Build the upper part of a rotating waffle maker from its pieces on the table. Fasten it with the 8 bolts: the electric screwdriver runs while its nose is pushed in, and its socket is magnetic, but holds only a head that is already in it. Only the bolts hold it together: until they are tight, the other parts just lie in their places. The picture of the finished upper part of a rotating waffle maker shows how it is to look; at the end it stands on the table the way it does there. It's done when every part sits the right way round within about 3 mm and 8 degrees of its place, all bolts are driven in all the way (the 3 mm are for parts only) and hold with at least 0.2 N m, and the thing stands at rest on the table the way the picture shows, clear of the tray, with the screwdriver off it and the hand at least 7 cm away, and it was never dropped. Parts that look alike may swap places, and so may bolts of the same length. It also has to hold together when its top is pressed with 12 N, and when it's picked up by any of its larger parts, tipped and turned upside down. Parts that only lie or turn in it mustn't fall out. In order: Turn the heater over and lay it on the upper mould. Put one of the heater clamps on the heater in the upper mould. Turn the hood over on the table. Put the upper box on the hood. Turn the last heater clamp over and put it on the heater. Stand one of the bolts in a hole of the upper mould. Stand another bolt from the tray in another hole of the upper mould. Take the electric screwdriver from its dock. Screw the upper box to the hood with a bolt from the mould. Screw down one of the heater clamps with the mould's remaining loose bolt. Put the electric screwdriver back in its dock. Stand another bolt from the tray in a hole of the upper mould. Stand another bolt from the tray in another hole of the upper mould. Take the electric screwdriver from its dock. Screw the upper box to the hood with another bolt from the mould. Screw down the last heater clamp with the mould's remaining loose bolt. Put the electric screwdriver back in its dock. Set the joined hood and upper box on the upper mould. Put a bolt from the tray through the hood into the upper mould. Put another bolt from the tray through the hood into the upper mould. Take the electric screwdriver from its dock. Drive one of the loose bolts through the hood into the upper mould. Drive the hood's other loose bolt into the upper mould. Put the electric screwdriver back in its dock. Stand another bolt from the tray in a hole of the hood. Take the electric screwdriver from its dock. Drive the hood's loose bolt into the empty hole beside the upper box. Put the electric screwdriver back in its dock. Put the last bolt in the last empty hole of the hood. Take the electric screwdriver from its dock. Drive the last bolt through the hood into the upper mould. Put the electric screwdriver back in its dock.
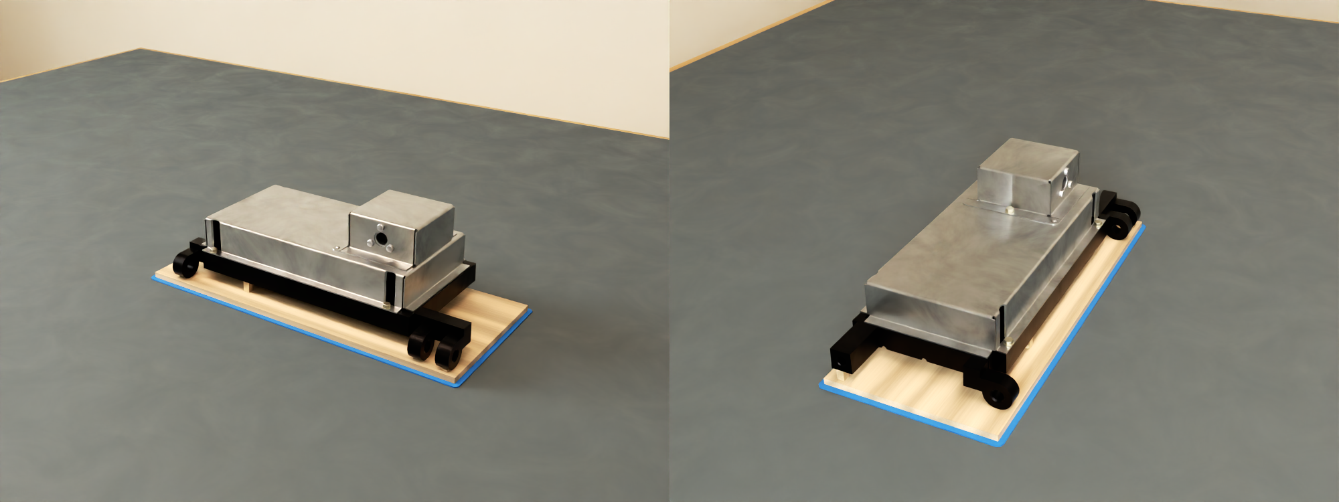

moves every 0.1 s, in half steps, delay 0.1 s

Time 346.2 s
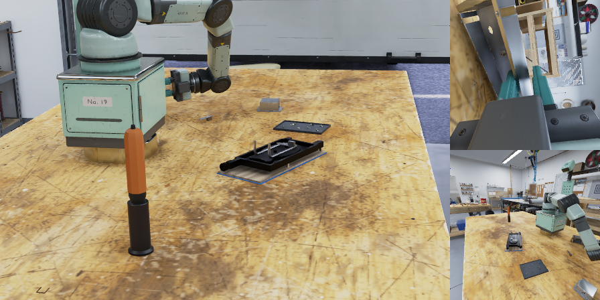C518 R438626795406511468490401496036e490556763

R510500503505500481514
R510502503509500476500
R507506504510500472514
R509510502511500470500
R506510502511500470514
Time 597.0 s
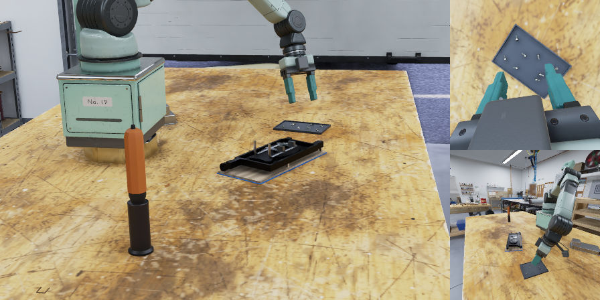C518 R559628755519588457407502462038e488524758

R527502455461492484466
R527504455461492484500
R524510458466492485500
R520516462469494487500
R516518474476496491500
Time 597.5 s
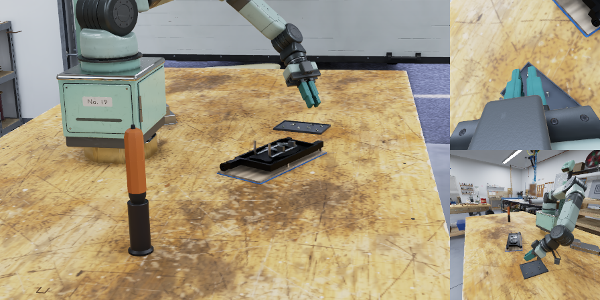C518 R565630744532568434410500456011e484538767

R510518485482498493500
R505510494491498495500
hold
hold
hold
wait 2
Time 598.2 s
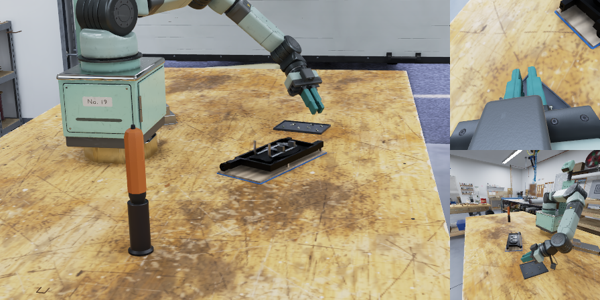C518 R566632743535564431411500455011e483545768

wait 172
R500502500
R500508500
R501516498502502501500
R500526497502504501500
R500534497500504500500
R498538499500504500500
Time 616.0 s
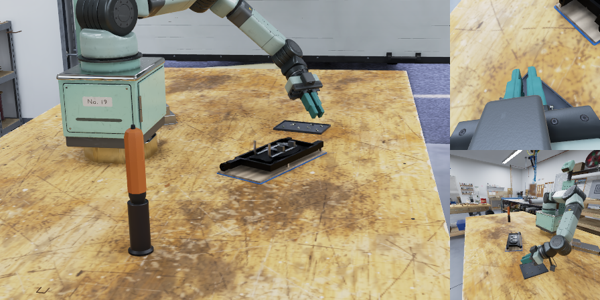C518 R566637742533564431410500457011e485549767

R500534497
R501524498
R500516500
hold
R500502500
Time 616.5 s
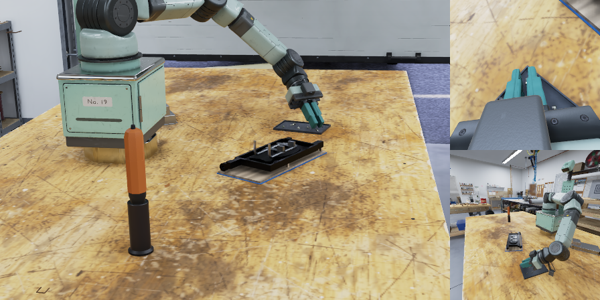C518 R566643742532564430409500458011e486554766

hold
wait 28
R500502500
R500504500498500499500
R500506500
hold
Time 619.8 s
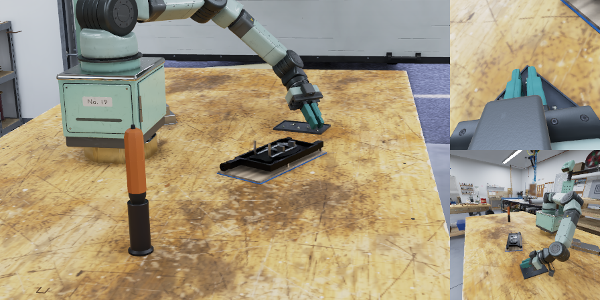C518 R566644742532564430409500458011e486555767

R500504500
R500504500
R500504500
hold
hold
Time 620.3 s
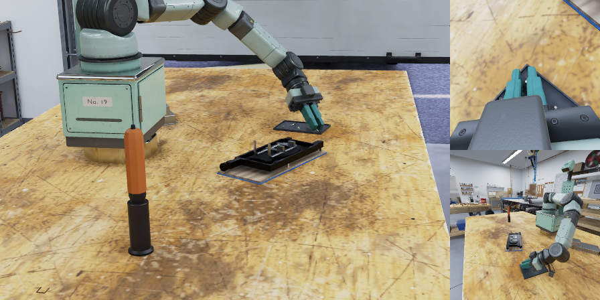C518 R566645742532564430409500458011e486556766

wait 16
R500500500500500500497
hold
R500500500500500500506
R500500500500500500497
hold
hold
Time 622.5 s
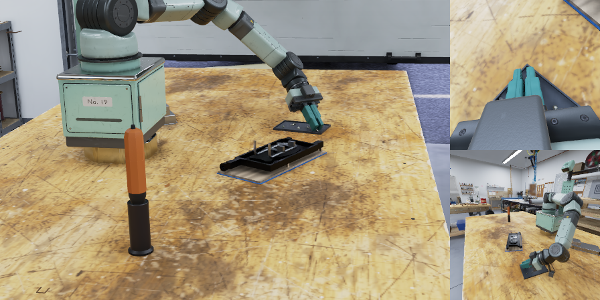C518 R566645742532564430409500458006e486556766

R500500500500500500506
hold
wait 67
R500500500500500500504
R500496500
R500492500
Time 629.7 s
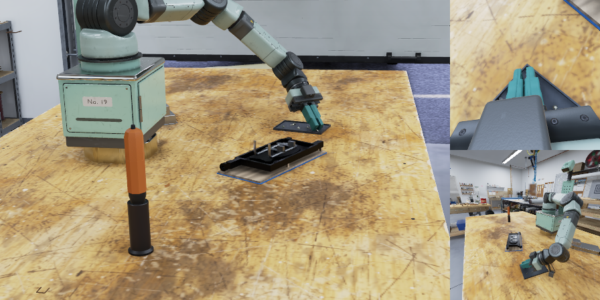C518 R566644742532564430409500458006e486556766

R500482497503500503500
R498472490506500508500
R498466477513498513500
R495466465519496518500
R493466455524494525500
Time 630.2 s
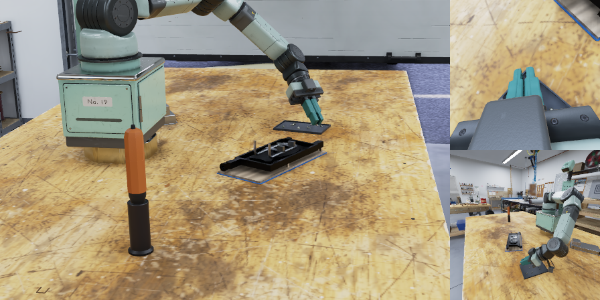C518 R565637738528572436410496456006e488542764

R491472451525492526500
R492476444527492527500
R493480440528492526500
R494486441528492526500
R494488438528492526500
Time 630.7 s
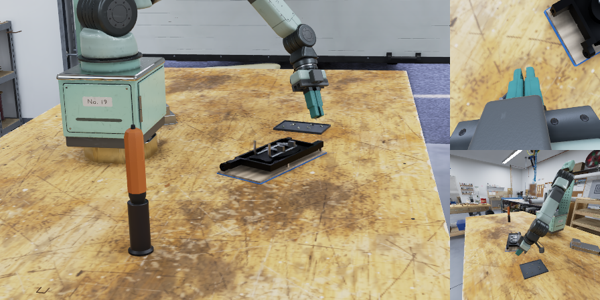C518 R563632725515588456415488449006e499521743

R494490438529490524500
R494490438529490524500
R491494438528490523500
R491496436529490521500
R490500437532490521500
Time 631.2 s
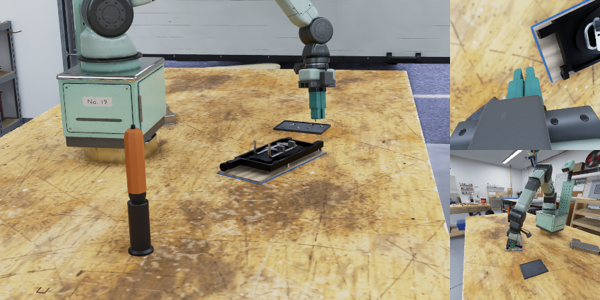C518 R561630709498598480423486438006e507513713

R492500434532490521500
R490504437532490521500
R488506436532490521500
R487512437533490519500
R490516443532490518500
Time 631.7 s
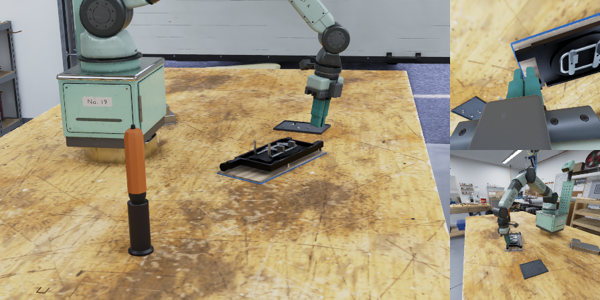C518 R558631690479597511432493427006e510518684

R493524452527492514500
R494530464521494512500
R497530479512496507500
R499526489507498504500
R501516498
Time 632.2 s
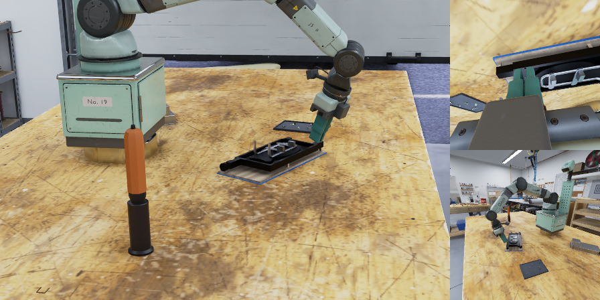C518 R556637682469592525436500423006e512531672

R501506498500500500500
hold
R500500500
hold
hold
hold
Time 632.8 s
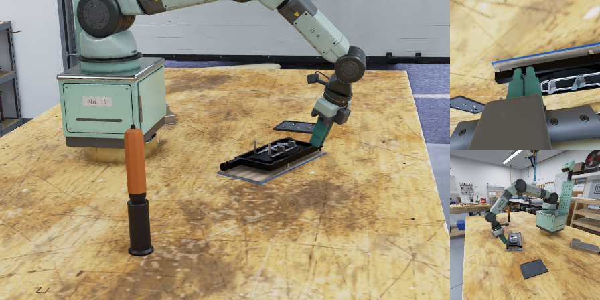C518 R556638682469592525436500423006e512532672

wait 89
R500504500
R500504503
hold
hold
hold
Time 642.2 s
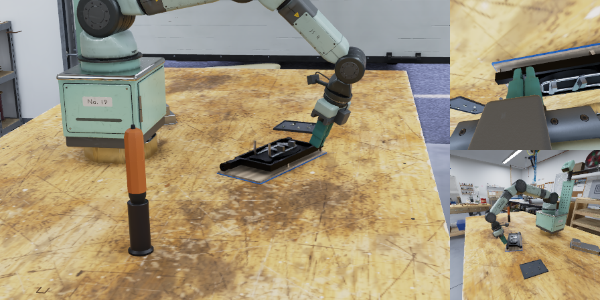C518 R556639682469592525436500423006e512532672

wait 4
R500502500
hold
R500504500
R501506498
R500506500
R500504500
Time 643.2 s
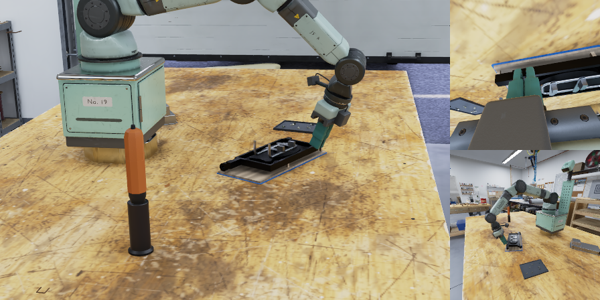C518 R556640682469592525436500423006e513533672

R502504501
R502506501
R502506501
hold
hold
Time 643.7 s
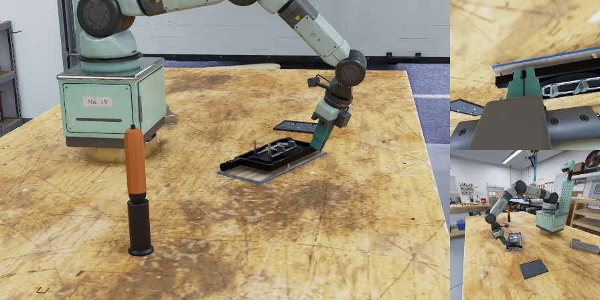C518 R557640682469592525437500423006e513534672

hold
hold
hold
hold
hold
hold
hold
R499502502
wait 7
R500502500
R501502498
hold
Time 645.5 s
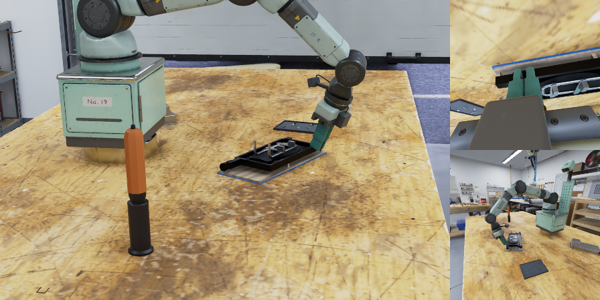C518 R557640682469591525437500423006e513534672

hold
hold
hold
hold
hold
hold
R500500500500500500500
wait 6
R500500500500500500515
R500500500500500500508
hold
hold
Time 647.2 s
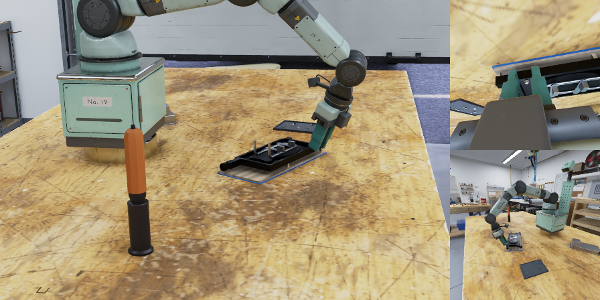C518 R557640682469591526436500423019e513535672

hold
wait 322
R500498500
R503494500
R503488503500498497500
R505478512500496490500
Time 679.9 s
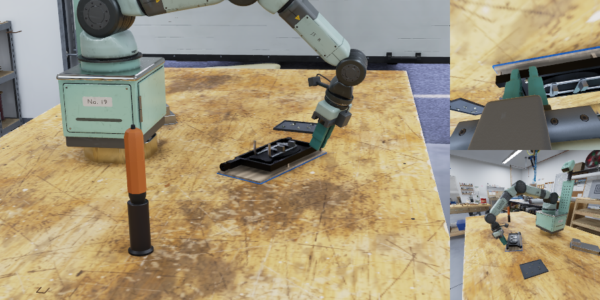C518 R557639683470592525437501422014e513533672

R505468525501492483497
R505464541500490474507
R505466553500486469500
R506472562497484466515
R507476568498484465500
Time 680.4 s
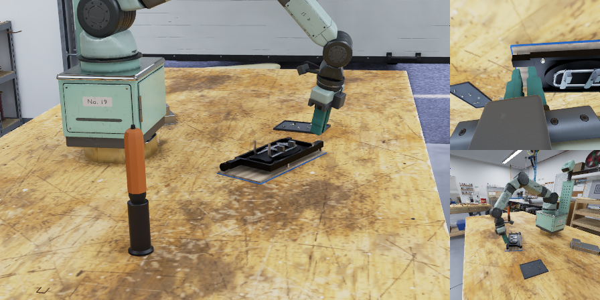C518 R559631695491597522449514415027e508517676

R506480572496484463494
R506484572495484465494
R506488575495484465500
R506492572492484465494
R506492572492484465494
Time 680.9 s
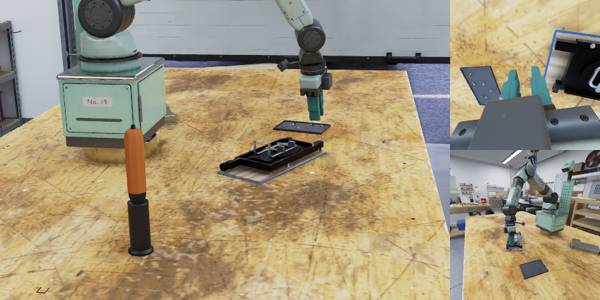C518 R561628712517597518466523409021e504505688

R506492572492484465500
R507496573490484465494
R506498572488486467497
R506500575488486467500
R504504573487486466500
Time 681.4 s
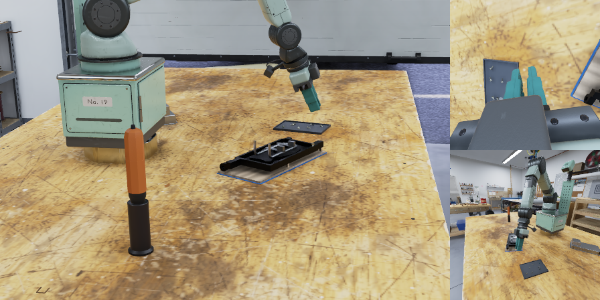C518 R562626732543589514486521403012e501502713

R503506572487488466500
R504506573485488467500
R507510570484488466500
R510512570484488466500
R506516562484490469500
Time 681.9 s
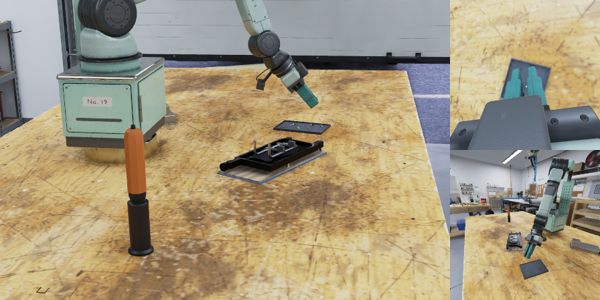C518 R564629750567574509502510401012e491511747

R504522555485492474500e447570602
R502520538488494480500
R502514523493496486500
hold
R500502503
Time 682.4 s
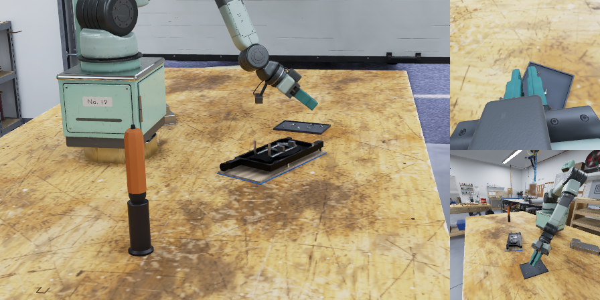C518 R565632760577563507508500400012e482523763

hold
R500502500
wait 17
Re506496492
hold
hold
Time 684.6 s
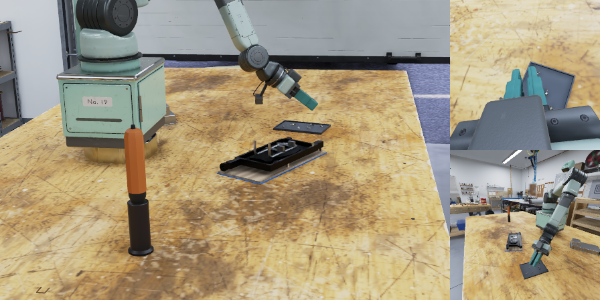C518 R565633759577563506508500400012e483523762

hold
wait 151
R500506500
R500518500
R498530499500502500500
R498540499
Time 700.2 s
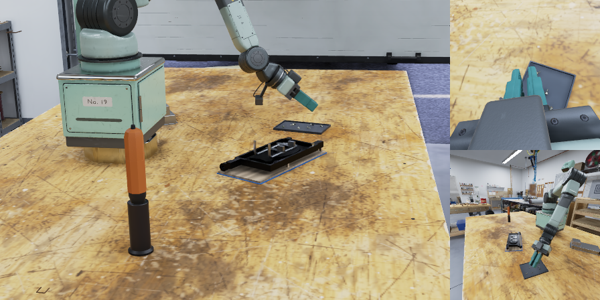C518 R565635759577564506508500400012e484526763

R498540499
R500532497
R500518500
R500508500
hold
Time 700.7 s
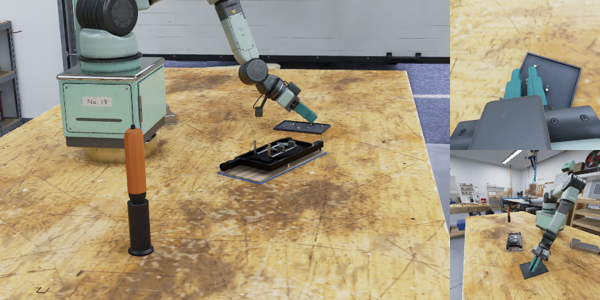C518 R565643759577563506507500400012e485532764

hold
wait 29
R499502502
R499504502
R500506500
R501506498
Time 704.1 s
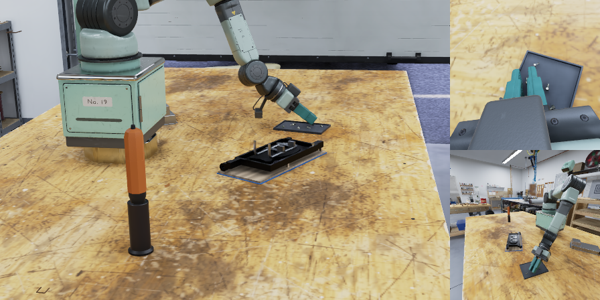C518 R565644759577563506507500400012e485533764

R500504500
R500502500
R500502500
hold
hold
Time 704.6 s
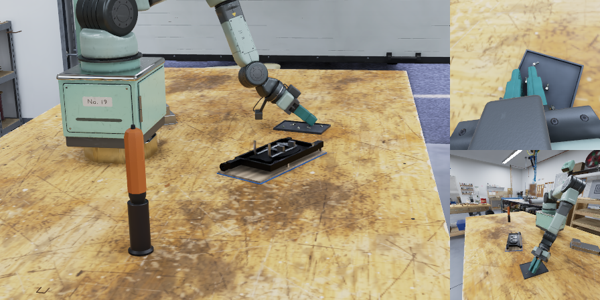C518 R565645759577563506507500400012e486533764

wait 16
R500500500500500500497
hold
hold
hold
R500500500500500500497
hold
hold
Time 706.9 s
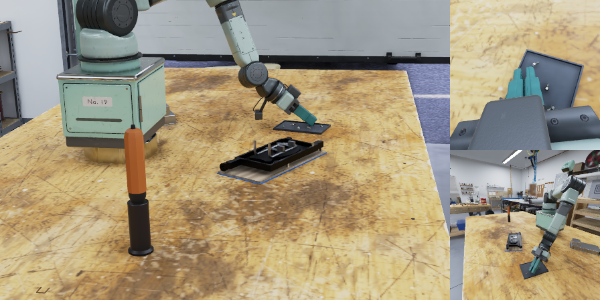C518 R565645759577563506507500400006e486533764

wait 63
R500496500
R500492500
R504486493500502503500
R511482480501506506500
R521482458498512512500
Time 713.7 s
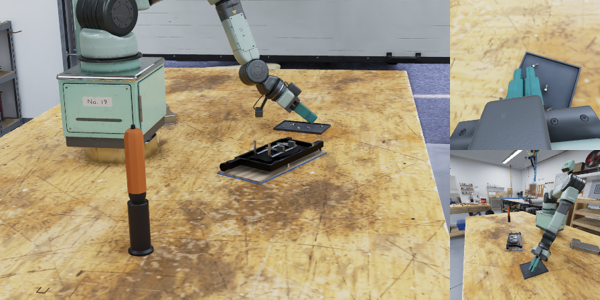C518 R566642757576565504505501400006e486530762

R532484436497518516500
R534490414499520520500
R530496403499522523500
R525500397498522524500
R520500394500522526500
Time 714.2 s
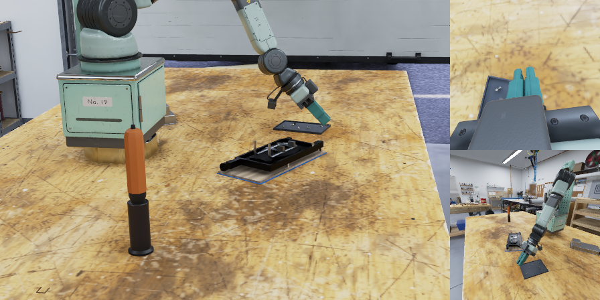C518 R573640735563577491487498401006e496524748

R511500395501522527500
R505500393501520527500
R497498397503520528500
R487500396504520529500
R480498401506518528500
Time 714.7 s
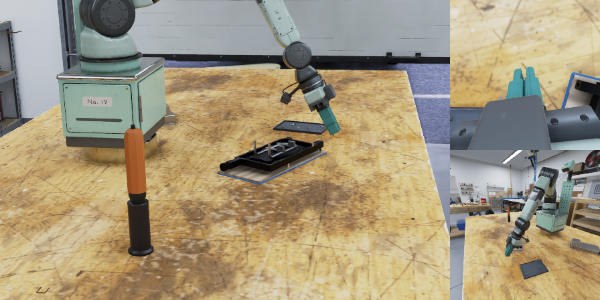C518 R573640708539591483470495405006e506519728

R476498400508518528500
R468496401510518529500
R460496400511518530500
R454496408513516529500
R448496406514516530500
